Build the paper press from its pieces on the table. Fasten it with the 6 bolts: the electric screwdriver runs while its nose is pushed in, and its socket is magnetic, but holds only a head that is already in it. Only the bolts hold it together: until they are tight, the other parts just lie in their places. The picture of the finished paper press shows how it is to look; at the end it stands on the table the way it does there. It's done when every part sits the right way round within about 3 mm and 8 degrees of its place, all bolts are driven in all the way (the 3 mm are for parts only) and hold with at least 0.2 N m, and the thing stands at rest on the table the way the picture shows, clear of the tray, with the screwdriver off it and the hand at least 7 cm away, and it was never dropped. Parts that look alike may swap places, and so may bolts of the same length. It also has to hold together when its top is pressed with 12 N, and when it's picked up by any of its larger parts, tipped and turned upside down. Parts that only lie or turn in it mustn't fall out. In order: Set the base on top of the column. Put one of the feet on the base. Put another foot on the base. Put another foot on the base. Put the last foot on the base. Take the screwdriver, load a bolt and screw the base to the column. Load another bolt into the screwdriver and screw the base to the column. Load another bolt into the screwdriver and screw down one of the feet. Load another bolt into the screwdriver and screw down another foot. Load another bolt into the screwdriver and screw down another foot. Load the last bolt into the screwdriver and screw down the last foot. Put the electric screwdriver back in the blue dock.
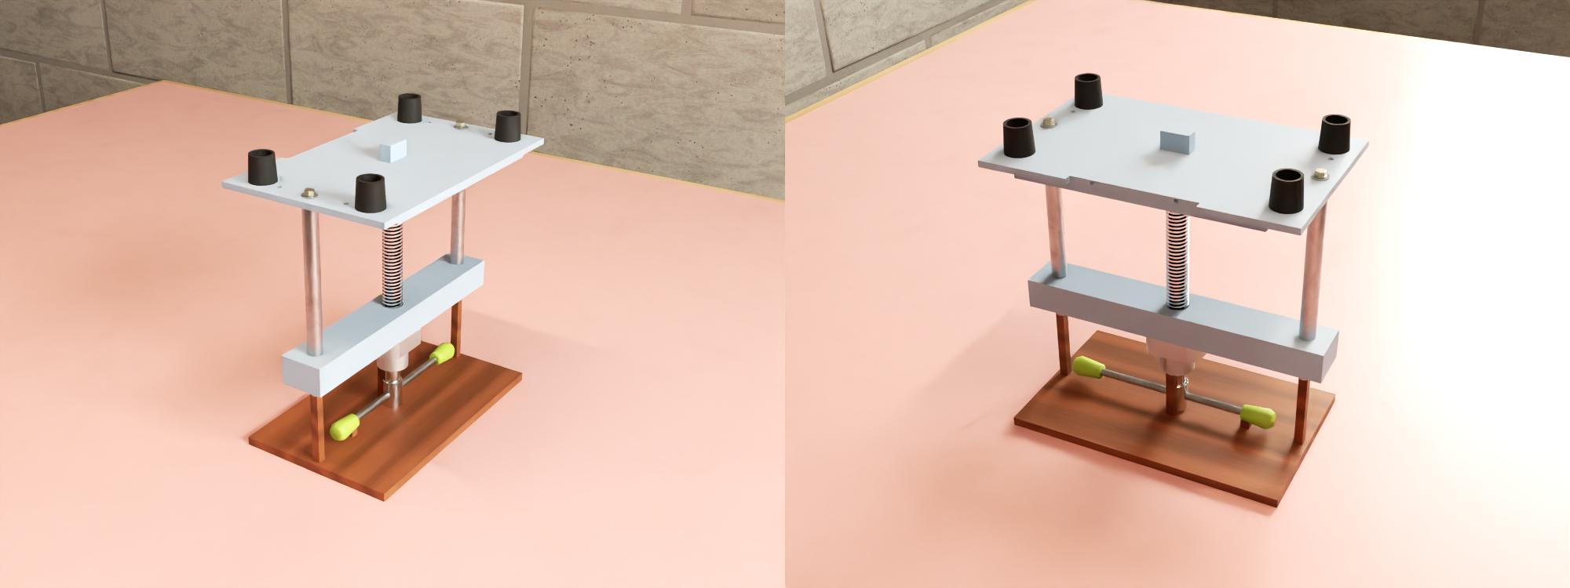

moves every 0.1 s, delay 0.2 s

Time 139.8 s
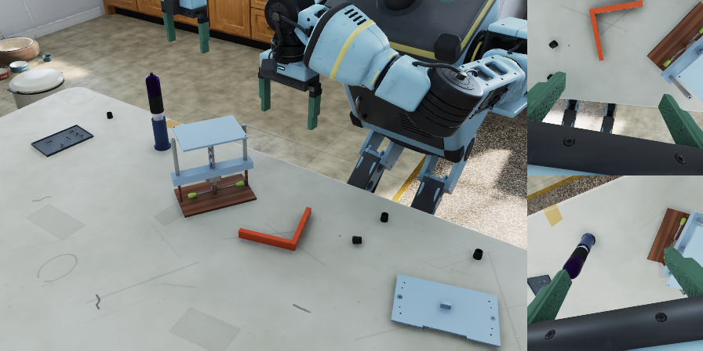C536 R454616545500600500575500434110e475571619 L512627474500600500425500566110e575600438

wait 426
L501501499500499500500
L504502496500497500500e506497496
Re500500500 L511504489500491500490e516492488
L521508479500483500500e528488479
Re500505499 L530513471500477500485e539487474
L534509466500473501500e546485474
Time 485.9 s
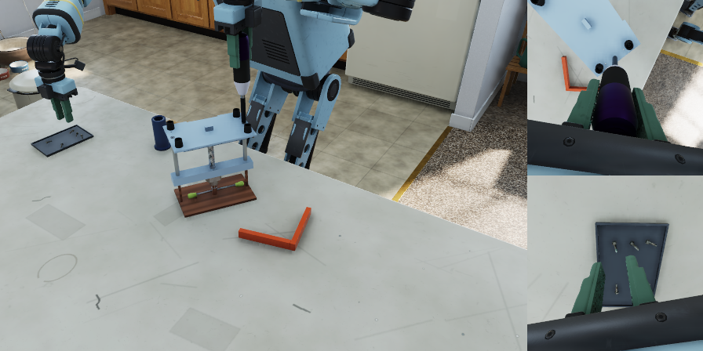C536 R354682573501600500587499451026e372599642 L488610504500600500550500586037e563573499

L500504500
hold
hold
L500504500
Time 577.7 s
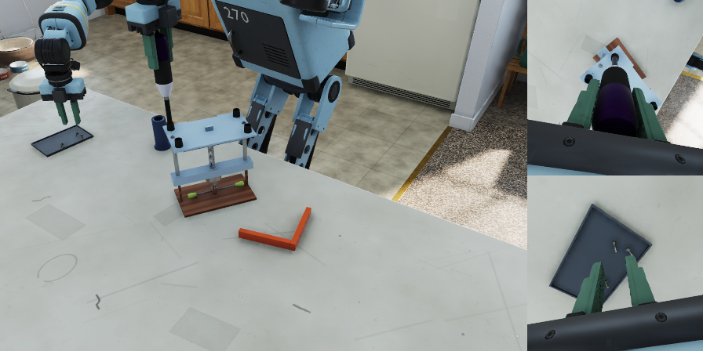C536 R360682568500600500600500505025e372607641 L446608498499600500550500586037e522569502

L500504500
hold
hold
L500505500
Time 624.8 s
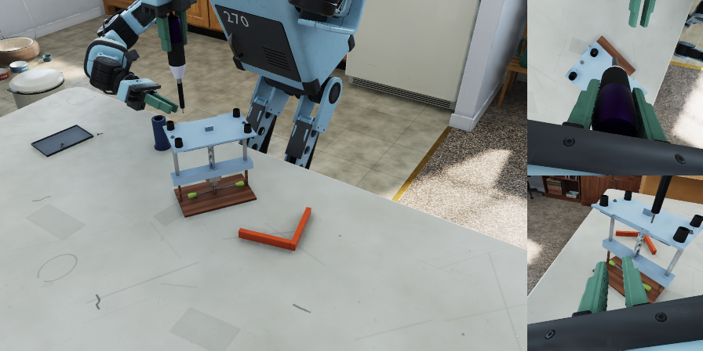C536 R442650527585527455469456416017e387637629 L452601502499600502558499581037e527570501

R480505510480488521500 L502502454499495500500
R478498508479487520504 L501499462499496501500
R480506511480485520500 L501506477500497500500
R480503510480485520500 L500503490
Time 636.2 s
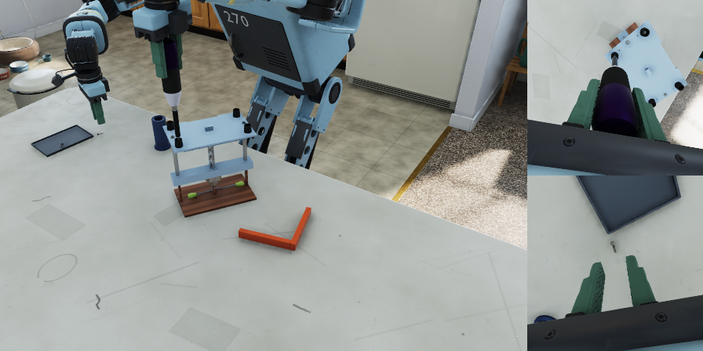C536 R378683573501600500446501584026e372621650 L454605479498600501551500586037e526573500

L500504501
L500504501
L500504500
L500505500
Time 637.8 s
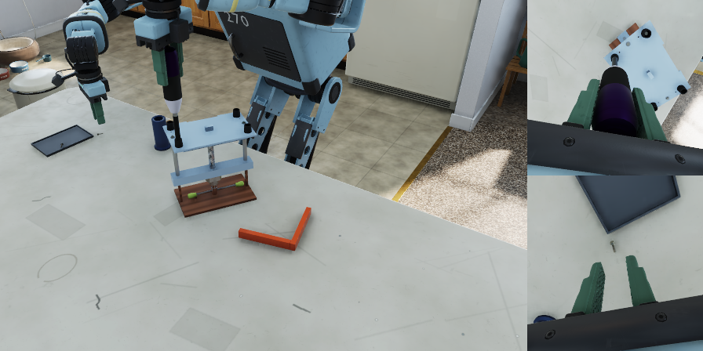C536 R378683573501600500446501584026e372621650 L454608480498600501551500586037e526575499

L500505500
hold
hold
hold
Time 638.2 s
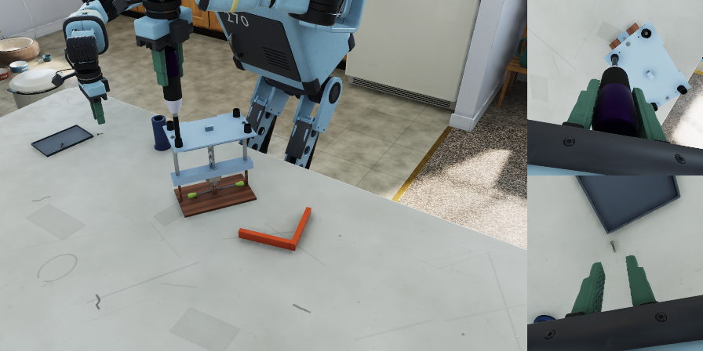C536 R378683573500600500446501584026e372621650 L454609480498600501551500586037e526575499

hold
hold
hold
L500505500
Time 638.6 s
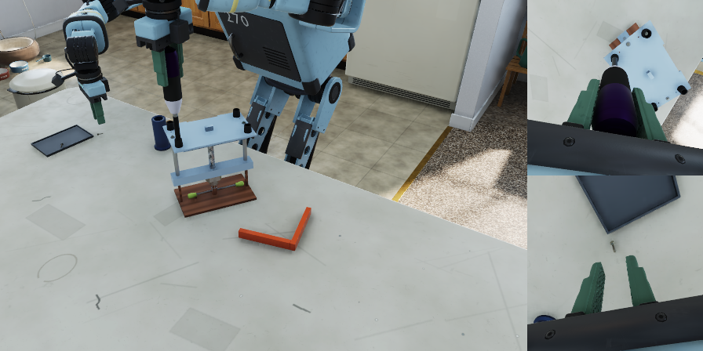C536 R378683573500600500446501584026e372621650 L454609480498600501551500586037e526575499

hold
hold
hold
hold
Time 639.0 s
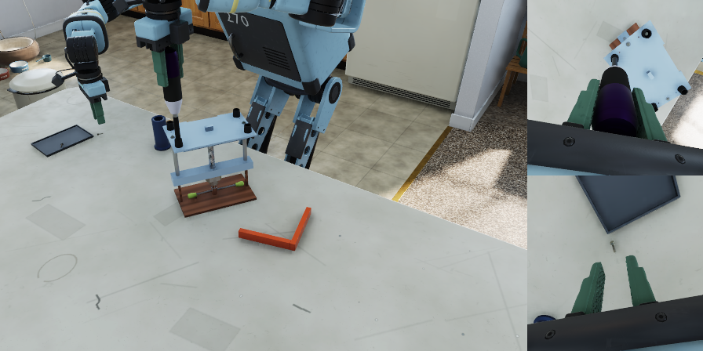C536 R378683573500600500446501584026e372621650 L454609480498600501551500586037e526575499

hold
hold
L500505499
hold
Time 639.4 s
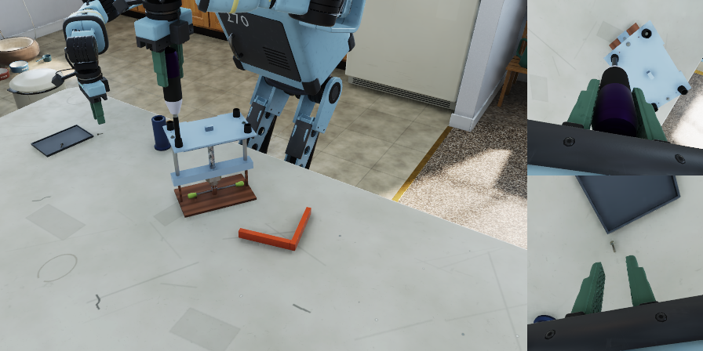C536 R378683573500600500446501584026e372621650 L454609480498600501551500586037e526575499

hold
L500504500
hold
L500505500
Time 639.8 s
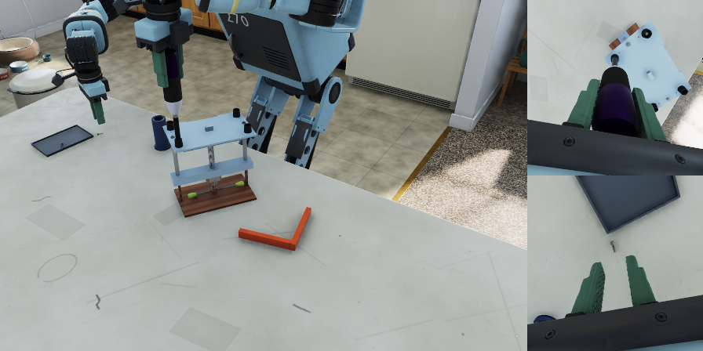C536 R378683573500600500446501584026e372621650 L454609479498600501551500586037e526575499

hold
hold
hold
hold
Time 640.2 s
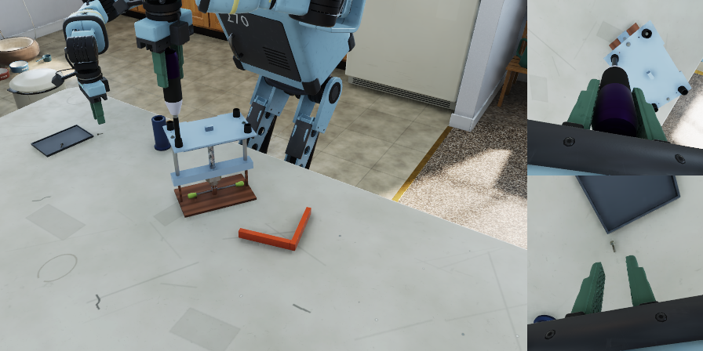C536 R378683573500600500446501584026e372621650 L454609480498600501551500586037e526575499

hold
hold
L500505500
hold
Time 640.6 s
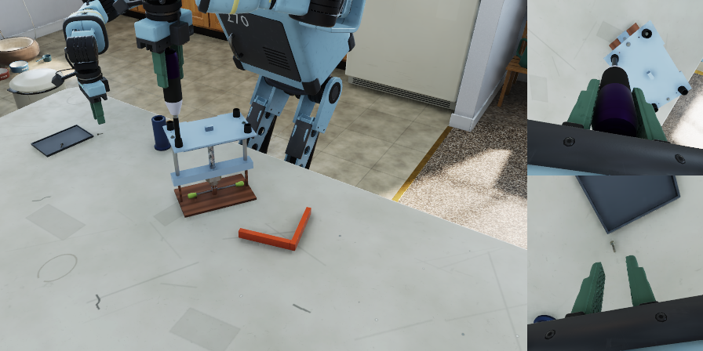C536 R378683573500600500446501584026e372621650 L454609479498600501551500586037e526576499

hold
hold
hold
L500505499
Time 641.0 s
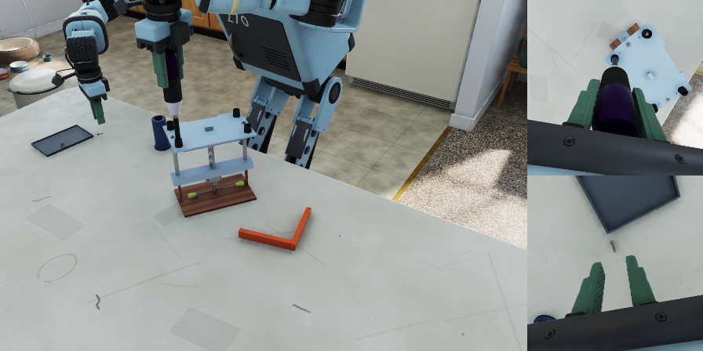C536 R378683573500600500446501584026e372621650 L454609480498600501550500586037e526576499

hold
hold
L500505500
hold
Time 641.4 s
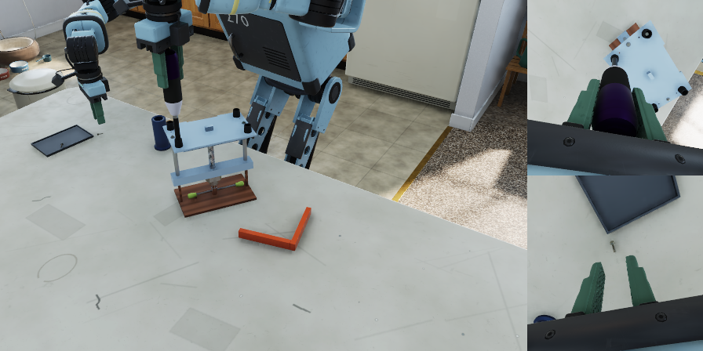C536 R378683573500600500446501584026e372621650 L454610479498600501551500586037e526576499

hold
hold
hold
Le482553496
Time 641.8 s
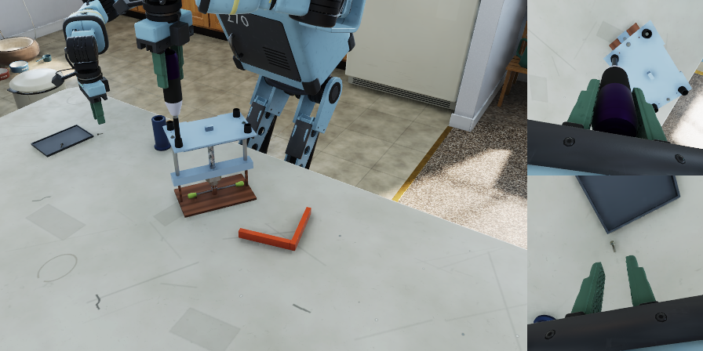C536 R378683573500600500446501584026e372621650 L454610480498600501551500586037e526576499

hold
hold
hold
hold
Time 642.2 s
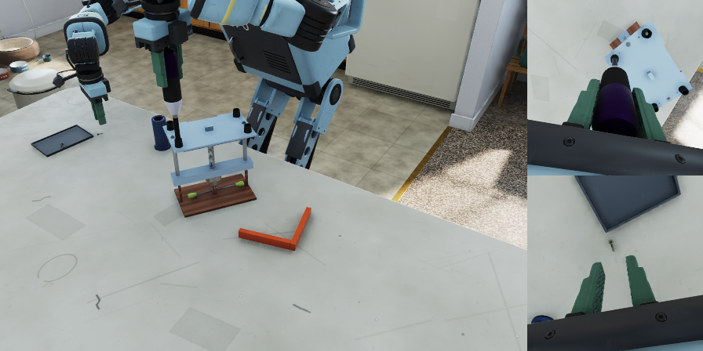C536 R378683573500600499446501584026e371623650 L454609480498600501551500586037e522588498

hold
hold
hold
hold
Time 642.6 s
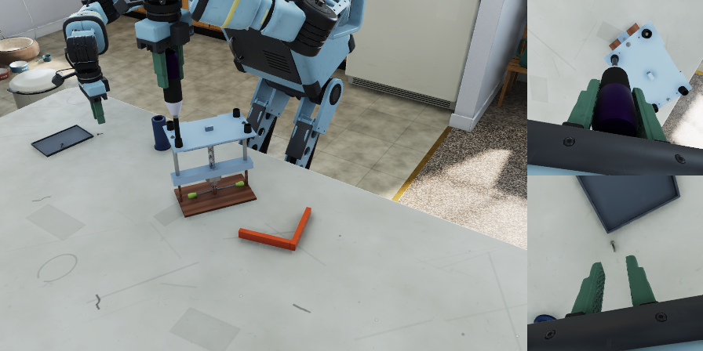C536 R378683573500600500446501584026e372623650 L454610480498600501551500586037e522588498

hold
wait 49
R500500500500500500497
R500502500 L500502499
R500506499500499500491 L500500499e501496500
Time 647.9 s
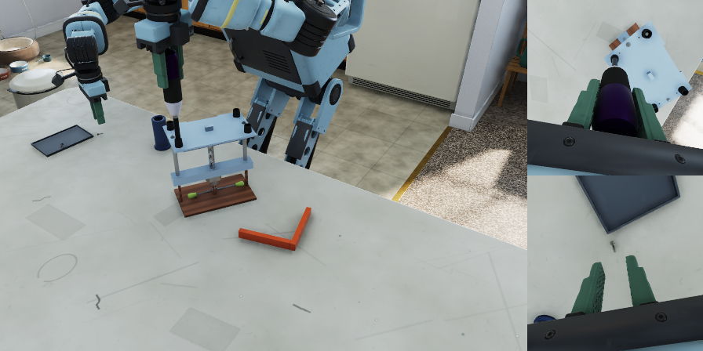C536 R378683573500600500446501584024e372623650 L454610480498600501551500586037e522588498

R500514499 L500494500e501489501
R500521499 L500487500e501484502
R499520499e504506497 L501485500
R500517501501500500500 L501489500
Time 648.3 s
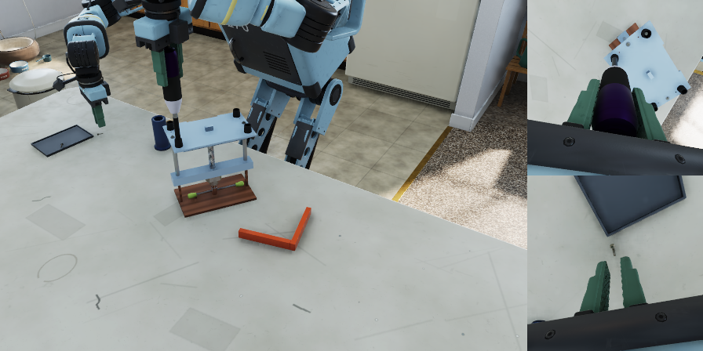C536 R378688572500600499445501584015e372626649 L454607479498600501551500586037e522584498

R499509499 L500492501
R501510501500500500503 L500499500
hold
R500501500500500500497
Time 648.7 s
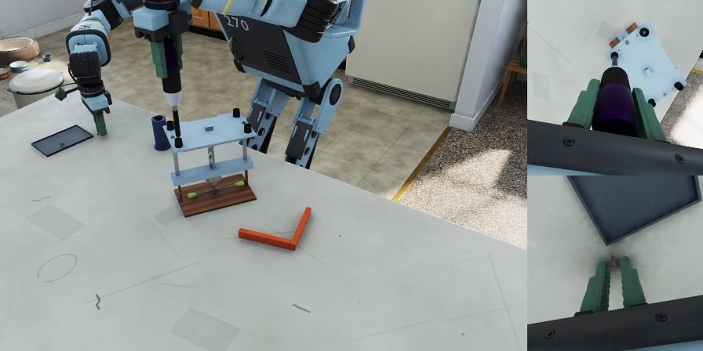C536 R378694572500600500445500584016e373627649 L454604479498600501551500586037e522582499

hold
hold
hold
hold
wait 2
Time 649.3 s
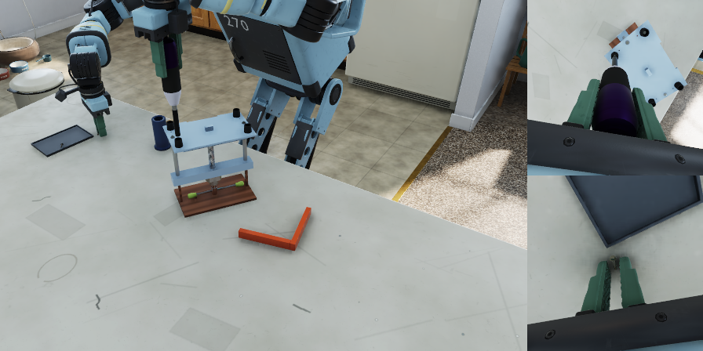C536 R378694572500600500445500584013e373628648 L454604479498600501551500586037e522582499

hold
hold
hold
hold
hold
R500501500
R500502501
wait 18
R500502501500500500487
hold
hold
R500502500
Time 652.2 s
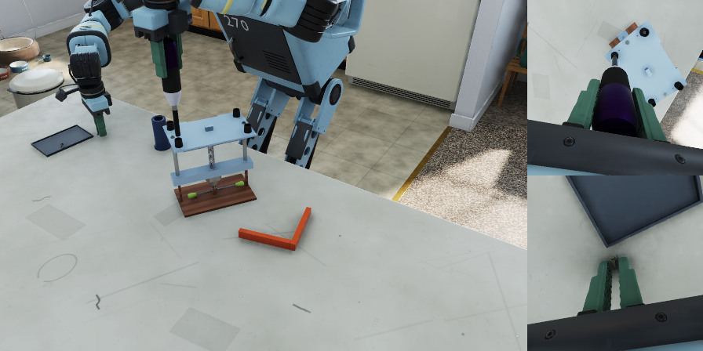C536 R378694572500600500445500584002e373628649 L454604479498600501551500586037e522582499

hold
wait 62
R500501500 L499497501e501495501
R501500500 L499495502500499500500
R501495500 L499489509e503486503
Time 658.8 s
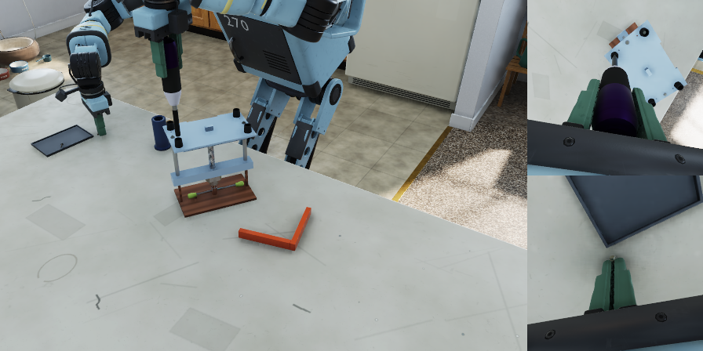C536 R378694572500600500445500584002e373627649 L454604479498600501551500586037e522581499

R500487500499499501500e497496502 L500483518500499500500e505479504
R502477498496496504500 L499479531499498500500e509472506
R509474499495492507500 L500487542500497499500e509475507
R513462489491488512500 L498484549500497501500e511469509
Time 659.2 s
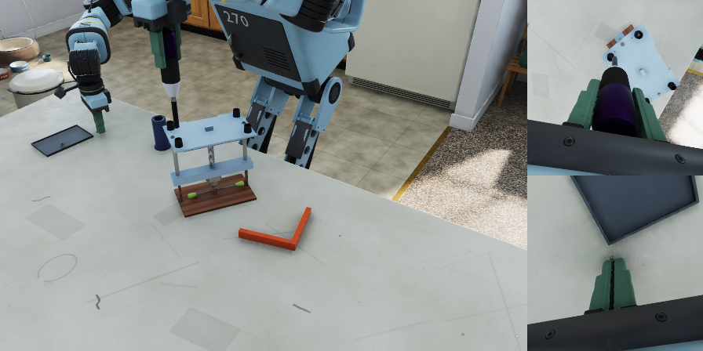C536 R378691572499600499444500583002e373626650 L454599485498600501549500587037e524574501

R525469487489484513500 L499499551501497500500e508480506
R532471480486483514500 L500506550501497500500
R537479477486483513500 L500516546500497500500
R538484475485483512500 L500522537500498500500e500503499
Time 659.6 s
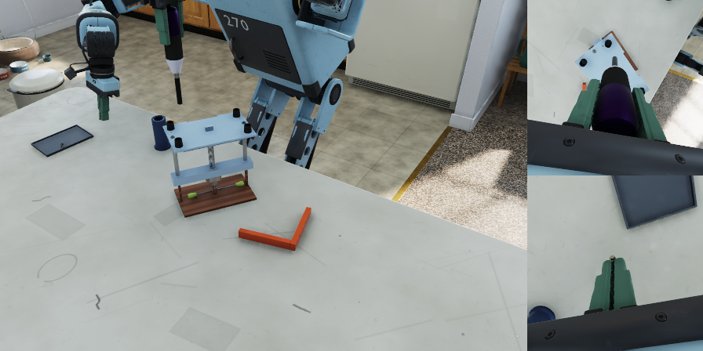C536 R386676567483597482429500570002e371621650 L453596506498600501546500589037e528564503

R539485473483483511500 L499523527501498500500
R539488473483483510500 L499517516
R540489472482483509500 L499508507
R540490472482483507500 L500502501
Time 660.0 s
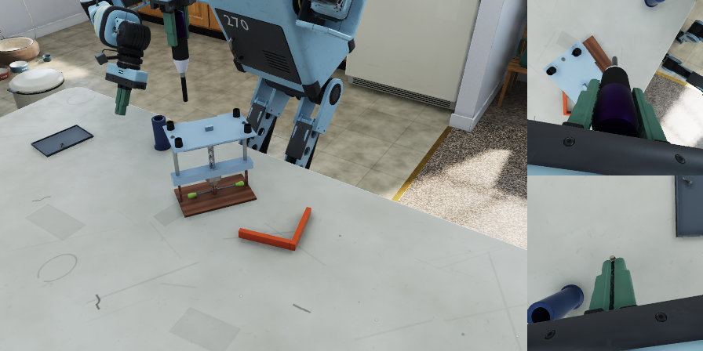C536 R403669556474585455413500549002e373624643 L453606520499600501542500591037e527567502

R540491472481483506500 L500501500
R540492472481483505500
R541492472480483504500
R541492471480483503500
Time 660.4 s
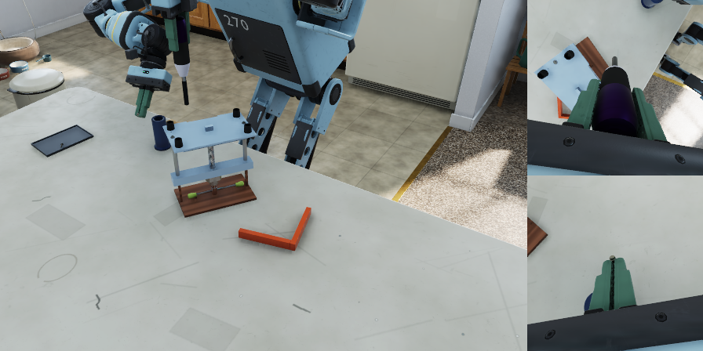C536 R420665544481567428403500526002e377630637 L453607521498600501542499591037e527567502

R541491472480483502500
R540489472480483500500 L500499500
R538486473480483499500
R533483477482484498500
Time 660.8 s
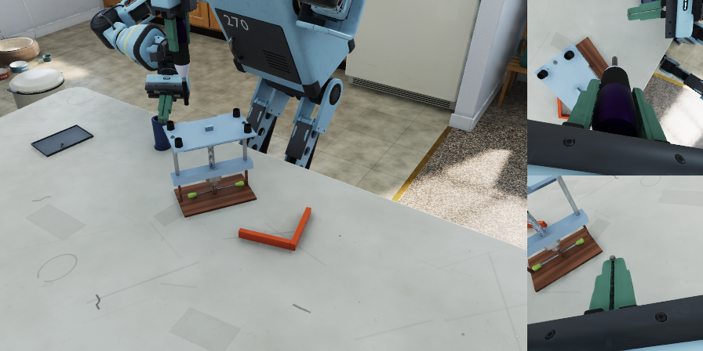C536 R438661531500542409400500500002e383638633 L453607521498600501542500591037e527567502

R526483482485486498500
R515487489490491498500
R506493496495496499500
R502497499
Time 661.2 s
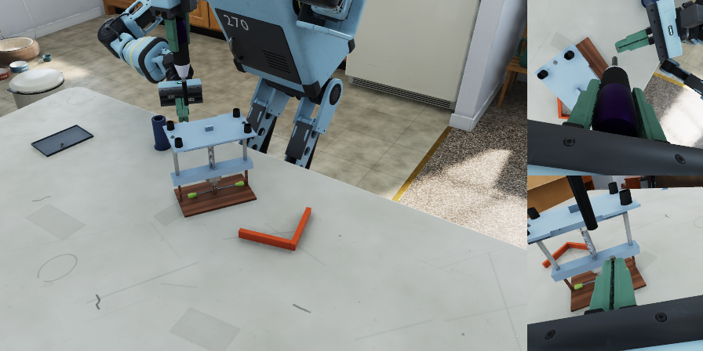C536 R452654522521518404402500478002e387643630 L453607521498600501542500591037e527567502

R501499499499500499500
hold
hold
hold
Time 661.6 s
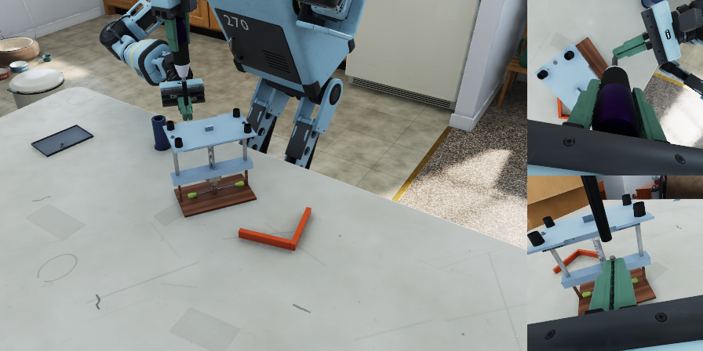C536 R453653521523515404403500477002e388644631 L453607521498600501542500591037e527567502

hold
hold
R500499500
hold
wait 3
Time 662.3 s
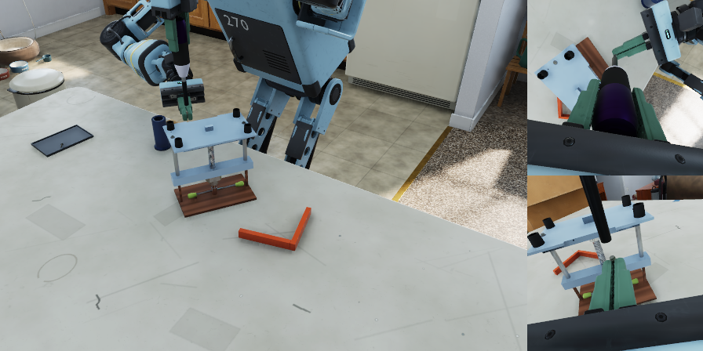C536 R453652521523515404403500477002e388644630 L453607521498600501542500591037e527567502

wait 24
L500499501
L499500501
L499502500
L499505500
L500509500
L500512500
L501512500
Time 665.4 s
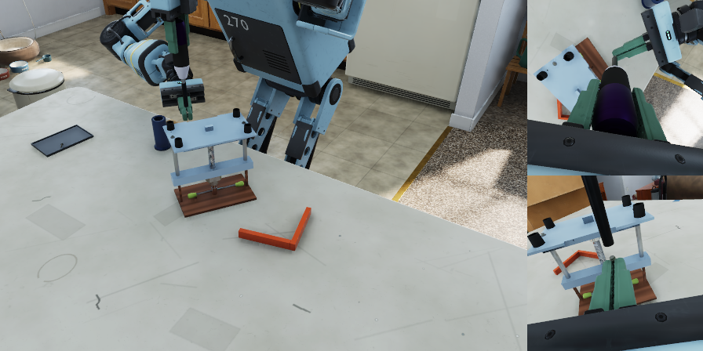C536 R453652521523515404403500477002e388644630 L452609521498600501542500591037e527569502

L501508500
R500497500 L500505500
R500496500499499500500 L500504500
hold
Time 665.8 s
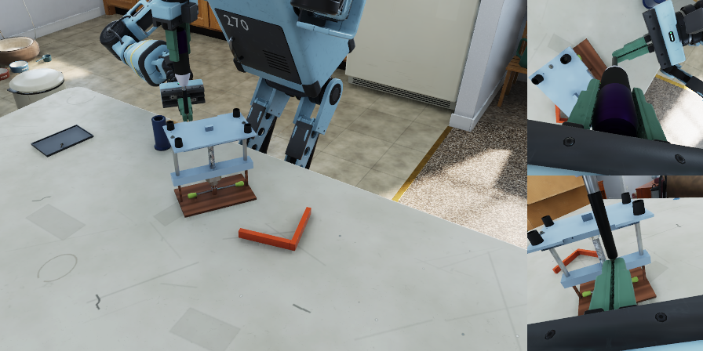C536 R453653521523516404403500477002e388644630 L452613521498600501542500591037e527570501

L501501500
L501498500
hold
hold
